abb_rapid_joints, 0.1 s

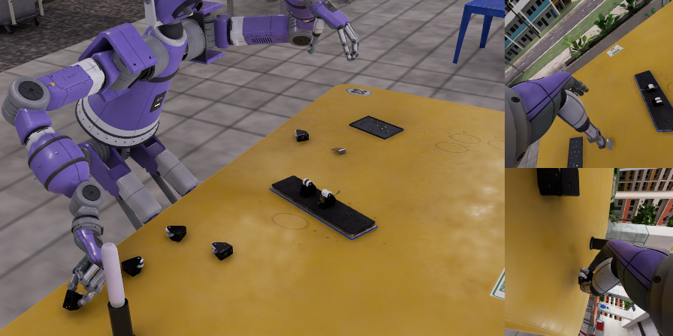R joints 75 98 -78 91 4 -36 48, 408 -719 33, -2 -82 -57, 100 -2 0, 9, tips 15 29 124, 15 62 126, 6 45 63, -10 43 55. L joints 124 25 -45 95 56 -115 49, 572 108 341, 0 0 -100, -100 0 0, 96, tips 15 12 123, 21 -106 124, 4 -106 125, -13 -107 122. Torso joints 306. Base. Camera 1310 -1400 905, -49 73 -48, 84 54 -3
T_ROB_R: MoveAbsJ [75.1,97.8,-77.9,91.3,3.5,-35.6,48.2], vmax, fine, tool0;
T_ROB_R: g_MoveTo 9.3;
T_ROB_R: Set_thumb [15.3,29.3,124.5];
T_ROB_R: Set_index [15.3,62.3,125.5];
T_ROB_R: Set_middle [6.5,44.9,62.6];
T_ROB_R: Set_ring [-10.1,42.8,55.5];
T_ROB_L: MoveAbsJ [124.3,25.4,-45.3,95.3,56.1,-115.3,48.7], vmax, fine, tool0;
T_ROB_L: g_MoveTo 96.0;
T_ROB_L: Set_thumb [15.0,12.0,123.1];
T_ROB_L: Set_index [21.1,-105.7,124.2];
T_ROB_L: Set_middle [4.0,-106.2,125.3];
T_ROB_L: Set_ring [-12.5,-106.9,121.5];
Set_torso [305.7];
Set_base [0.0,0.0,0.0];

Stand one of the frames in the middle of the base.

T_ROB_R: MoveAbsJ [76.1,100.9,-72.9,97.7,17.5,-37.2,39.4], vmax, fine, tool0;
T_ROB_R: g_MoveTo 0.0;
T_ROB_R: Set_thumb [16.2,40.9,121.5];
T_ROB_R: Set_index [17.4,51.4,122.8];
T_ROB_R: Set_middle [6.5,44.9,62.5];
T_ROB_R: Set_ring [-10.0,42.9,55.4];
T_ROB_L: MoveAbsJ [124.4,25.4,-45.3,95.2,56.1,-115.4,48.7], vmax, fine, tool0;
